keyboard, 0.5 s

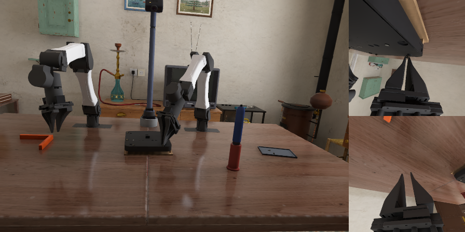R -419 282 852, 21 96 -20, 67 1 75, 18. L -21 333 929, -34 66 -67, 89 0 -45, 6. Camera 386, 2 23 97, 100 -7 0

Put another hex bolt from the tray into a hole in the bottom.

L> z15
